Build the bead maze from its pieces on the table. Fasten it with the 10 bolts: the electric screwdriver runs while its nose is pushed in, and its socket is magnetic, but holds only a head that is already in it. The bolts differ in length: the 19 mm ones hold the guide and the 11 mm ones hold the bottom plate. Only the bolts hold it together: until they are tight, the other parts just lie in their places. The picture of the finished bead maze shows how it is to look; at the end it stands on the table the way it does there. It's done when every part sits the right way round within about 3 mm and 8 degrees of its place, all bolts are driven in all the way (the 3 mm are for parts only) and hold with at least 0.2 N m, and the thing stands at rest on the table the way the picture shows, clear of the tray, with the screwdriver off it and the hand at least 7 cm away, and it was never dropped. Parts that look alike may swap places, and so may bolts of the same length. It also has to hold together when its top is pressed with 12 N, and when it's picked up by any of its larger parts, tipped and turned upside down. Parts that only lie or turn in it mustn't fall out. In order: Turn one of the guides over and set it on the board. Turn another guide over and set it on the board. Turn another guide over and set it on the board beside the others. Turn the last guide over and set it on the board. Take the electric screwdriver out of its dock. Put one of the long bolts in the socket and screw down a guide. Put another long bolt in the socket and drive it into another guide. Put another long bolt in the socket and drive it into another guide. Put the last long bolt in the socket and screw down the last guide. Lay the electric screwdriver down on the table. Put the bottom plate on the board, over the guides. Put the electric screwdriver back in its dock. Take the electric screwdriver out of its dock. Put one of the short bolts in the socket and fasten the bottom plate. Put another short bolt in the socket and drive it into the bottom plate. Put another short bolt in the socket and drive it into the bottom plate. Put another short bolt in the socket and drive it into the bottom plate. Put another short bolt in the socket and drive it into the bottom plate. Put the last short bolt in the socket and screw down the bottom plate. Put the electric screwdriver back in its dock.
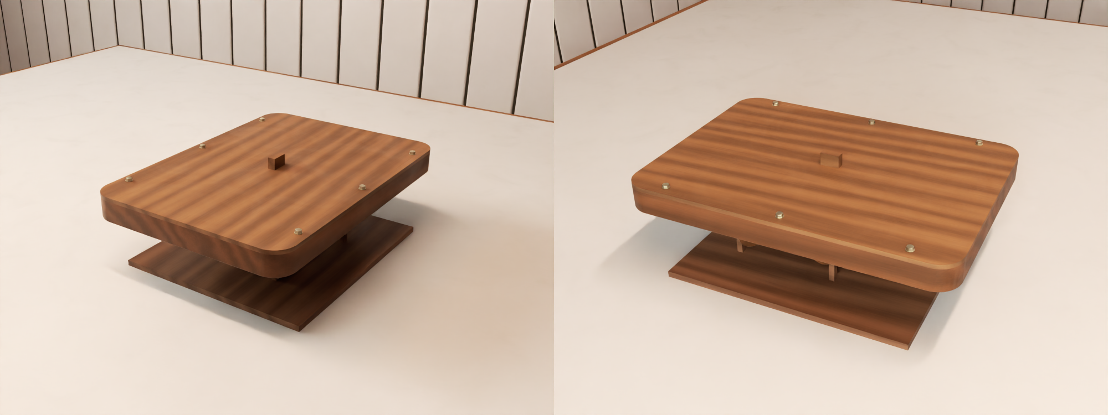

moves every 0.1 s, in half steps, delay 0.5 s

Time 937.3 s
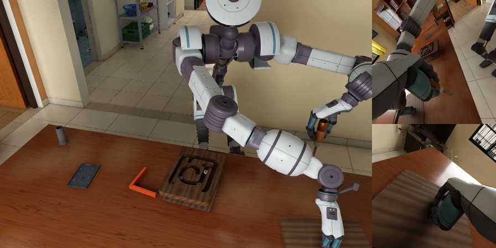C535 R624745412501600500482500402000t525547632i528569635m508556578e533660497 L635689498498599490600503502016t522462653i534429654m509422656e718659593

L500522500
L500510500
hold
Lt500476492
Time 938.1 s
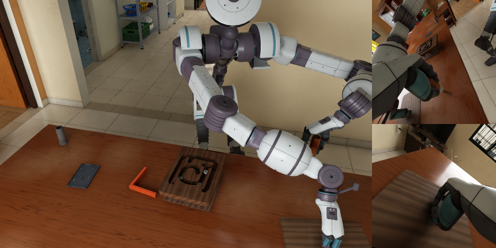C535 R624745412501600500482500402000t525547632i528569635m508556578e533660497 L631705495495599487600505502016t522462653i534429654m509422656e717664593

L500510500
L502510500
L502510500
L500510500i499504499
L500508500
L500508500
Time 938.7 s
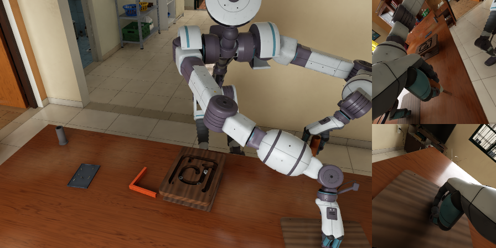C535 R624745412501600500482500402000t525547633i528569635m508556578e533660497 L631706495495599487600505502016t522462653i534429654m509422656e717665594

L500508500
L500508500
L500506500
L502504500t499476492
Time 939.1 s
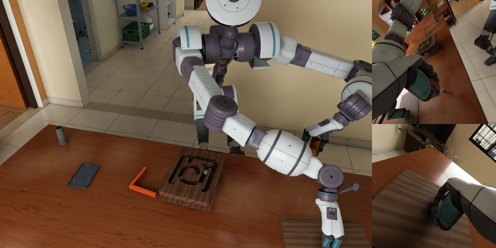C535 R624745412501600500482500402000t525547633i528569635m508556578e533660497 L632708495495599487600505502016t522462653i534429654m509422656e716665594

L500504500
L500506498i498503499
L500506498t500476492
R500500500 L500498500
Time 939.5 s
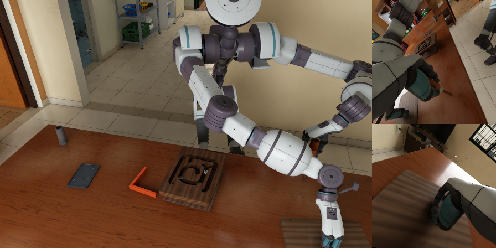C535 R624745412501600500482500402000t525547633i528569635m508556578e533660497 L631710495495599487600505502016t522462653i534429654m509422656e716666594

Li499503499
hold
hold
hold
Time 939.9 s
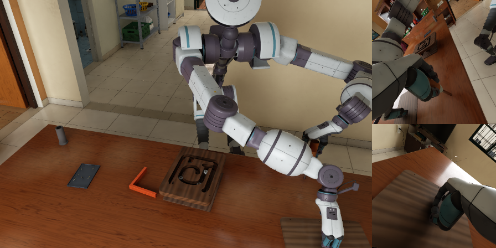C535 R624745412501600500482500402000t525547633i528569635m508556578e533660497 L631711495495599487600505502016t521462653i534430654m509422656e716666594

hold
hold
Rt502509496i501491495
hold
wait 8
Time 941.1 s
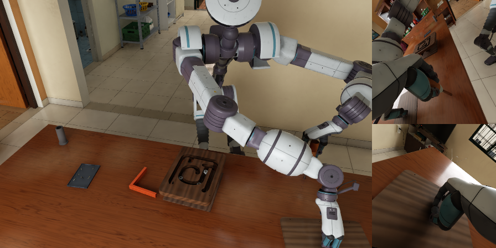C535 R624745412501600500482500402000t525547633i528569635m508556578e533660497 L631711495495599487600505502016t521462653i534429654m509421656e716666594

hold
hold
hold
hold
hold
hold
hold
hold
hold
Rt503509496
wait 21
L500502498t500481494m499518491
Lt500493499i500501500m500508497
L500502496t500501500i500499500m501500500
L498502494502500498500m500499500
L496502494504500494500i500498500
L496502496506500492500t500500499m500500499
L498502498508500492500t500501499i500498500m500499499
L500502498508500494500t500501500i500498500
L498502498506500494500
L498502498506500492500
L498500498508500492500t501499500i499493500m500501499
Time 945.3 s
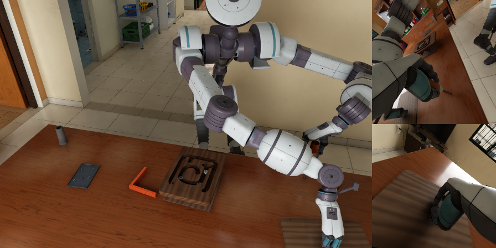C535 R624745412501600500482500402000t525547633i528569635m508556578e533660497 L631711494497599488600504502020t521464653i534429654m509419656e716667592

L500500498m500502499
L500504500
L500506502t500501500i500497500m501500499
L500508502
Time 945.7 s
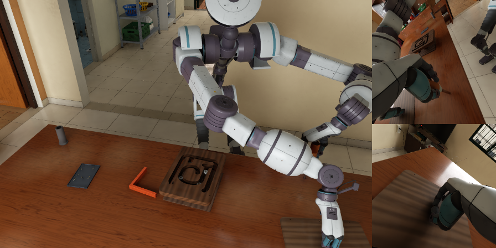C535 R624745412501600500482500402000t525547633i528569635m508556578e533660497 L631712494502600493600498502023t521466653i535426654m509418655e714668588

L500510500m501499499
L500510500t500499500i500499501m500499500
hold
L500502500
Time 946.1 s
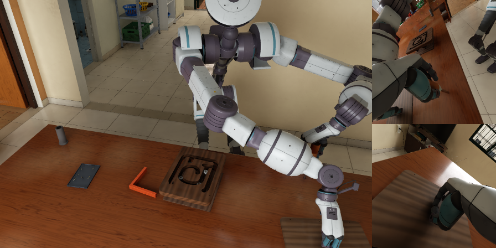C535 R624745412501600500482500402000t525547633i528569635m508556578e533660497 L631712494505600496600495502026t522466653i534420654m509419655e713668586

hold
hold
Lt500498500m499501500
L500502500
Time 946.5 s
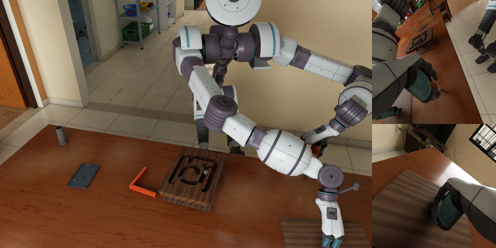C535 R624745412501600500482500402000t525547633i528569635m508556578e533660497 L631713494505600496600495502029t521468653i534418654m510417654e713669586

L500504500
L500506500m500502500
L502506500
L502506500
L500506500t499498500
L500508500
L500508500t499498499
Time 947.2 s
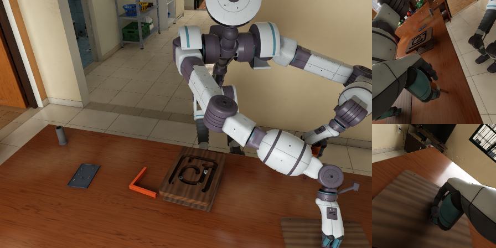C535 R624745412501600500482500402000t525547633i528569635m508556578e533660497 L631714494505600496600495502029t522466653i534418655m509417654e713669586

L500508500m501501500
Rt504509496 L500506500t500500499
L500506500t501501500m500499500
L500506500t501502501
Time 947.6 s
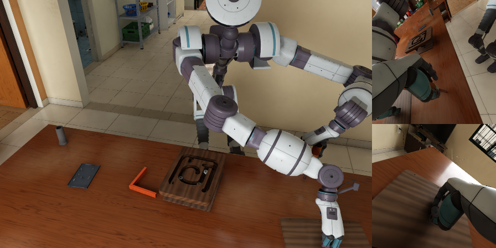C535 R624745412501600500482500402000t525547633i528569635m508556578e533660497 L631715494505600496600495502028t521466654i534418655m509418654e713669586

L500506500
L500506500
hold
L498504500
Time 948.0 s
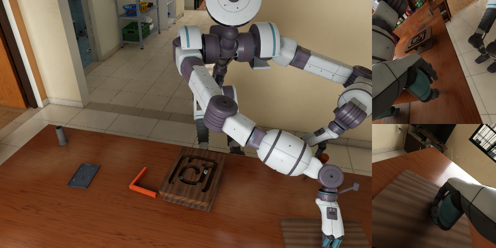C535 R624745412501600500482500402000t525547633i528569635m508556578e533660497 L631716494505600496600495502026t521465653i534418655m509419654e713670586

hold
L500500500
hold
hold
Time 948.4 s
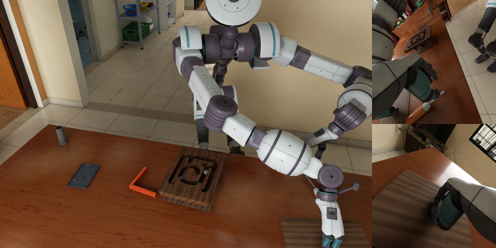C535 R624745412501600500482500402000t525547633i528569635m508556578e533660497 L631718494505600496600495502028t521467654i534418655m509418654e713670587

L500502500
Lt500496500i500504500m500502500
Lt500494500i500506500m500505500
Lt500494500i500507500
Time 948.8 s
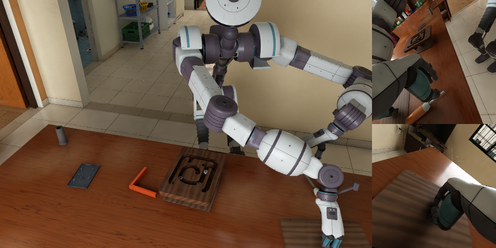C535 R624745412501600500482500402000t525547633i528569635m508556578e533660497 L631718494505600496600495502028t522467654i534418655m509418654e713670587

Lt500494500i500507500m500505500
Lt500495500i500507500m500505500
Lt500495499i500507499m500505500
Lt500494499i500507499m500505500
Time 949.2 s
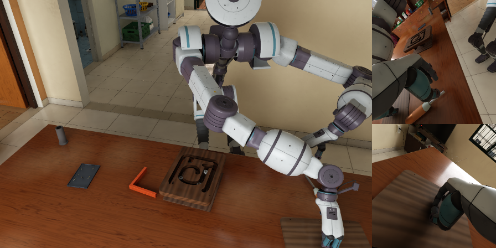C535 R624745412501600500482500402000t525547633i528569635m508556578e533660497 L631718494505600496600495502025t522465654i534419655m509418654e713670587

Li500506500m500505500
Lm500505500
Lt499497501i500503500m500505500
Lm500505500
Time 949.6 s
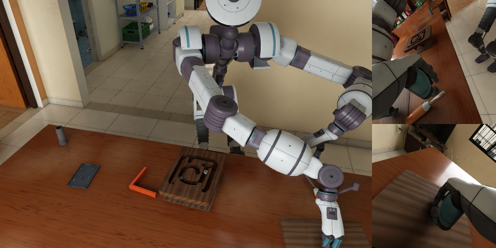C535 R624745412501600500482500402000t525547633i528569635m508556578e533660497 L631718494505600496600495502011t522458654i534428655m509425655e713670587

Lt500496500
Lt501496498i499502499m500502499
Lt501490496i498505498m500505497
Lt502479492i497510496m499510495
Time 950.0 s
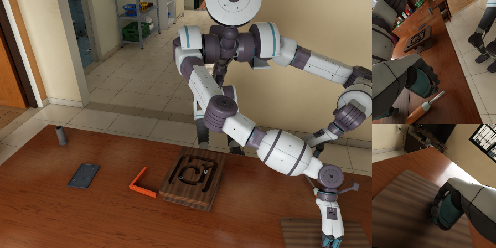C535 R624745412501600500482500402000t525547633i528569635m508556578e533660497 L631718494505600496600495502000t522453653i534435655m509431655e713670587

Lt503473489i497513495m498512494
hold
Lm499511494
hold
hold
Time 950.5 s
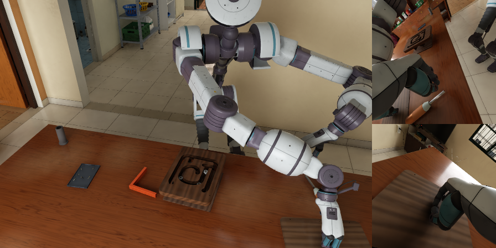C535 R624745412501600500482500402000t525547633i528569635m508556578e533660497 L631718494505600496600495502000t521449652i533437654m509436654e713670587

Lt503479491i496511495m499509495
Lt503480491
Lt503479491
Lt503477489i497513494m500510494
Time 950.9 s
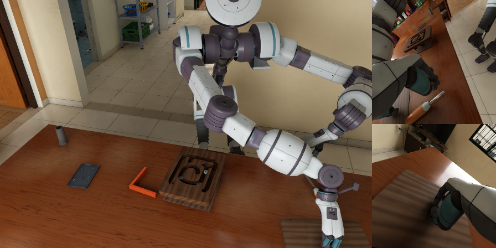C535 R624745412501600500482500402000t525547633i528569635m508556578e533660497 L631718494505600496600495502000t521445652i534437654m508438653e713670587

hold
Lt504477490
Lt503477490m498510495
Li497512495
hold
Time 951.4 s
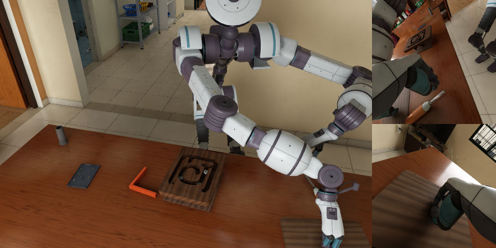C535 R624745412501600500482500402000t525547633i528569635m508556578e533660497 L631718494505600496600495502000t521446652i533437655m508438653e713670587

hold
hold
hold
hold
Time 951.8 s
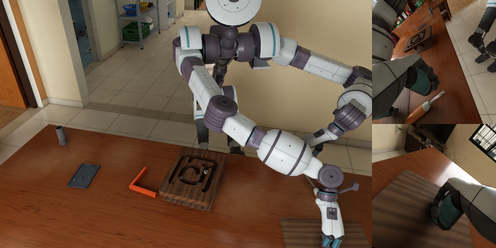C535 R624745412501600500482500402000t525547633i528569635m508556578e533660497 L631718494505600496600495502000t522446652i534437654m509438653e713670587

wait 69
Rt502507497i500494497
Rt501502499i500498499
Rt500499500i500501500
R500502500
Rt500498500i500501500
Ri500502500
Rt500496500i500505500
Rt500495500i499508500m500499505
Rt499496500m500498509
Rt499497500i499503501m500498509
Ri499501501m500500508
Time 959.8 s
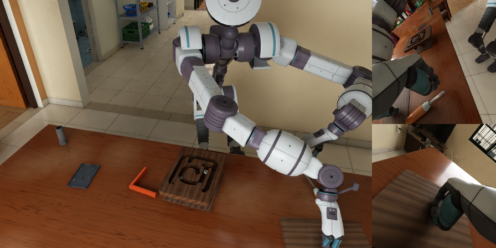C535 R624745412501600500482500402000t525546633i528569635m508556578e533660497 L631718494505600496600495502000t522445652i534437654m507438653e713670587

Rm500501506
Rt499504500i499499500m500501505
Rt500506500i500496500
Rt500505500
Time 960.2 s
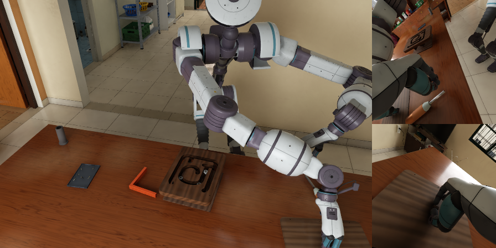C535 R624745412501600500482500402004t525541633i527577635m508554585e533660497 L631718494505600496600495502000t522445652i534437654m507438653e713670587

Rt500503500i500496500
Rt500498500i500496501
Ri500496501
Ri500495501
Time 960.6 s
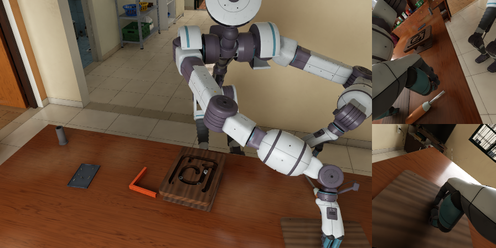C535 R624745412501600500482500402003t524542633i526576635m508554592e533660497 L631718494505600496600495502000t522445652i534437654m507438653e713670587

Rt500501500i500499500
Rt501505498i501497498m500500498
Rt501508496i501494496m500499496
Rt501510495i502492495
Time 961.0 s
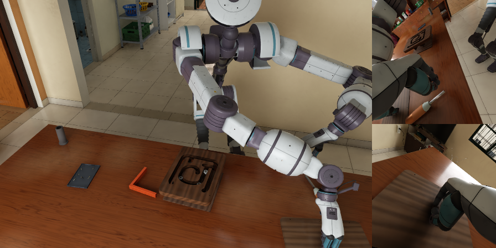C535 R624745412501600500482500402000t524544633i527571635m508554593e533660497 L631718494505600496600495502000t522445652i534437654m507438653e713670587

Rm500500496 Lt503481491i496511495
Ri502492496m500500496 Lt503485493i496510495m500504497
Rm500500496e506480498
Rt501509497m500500496 Lt503483492i497512495m500505497
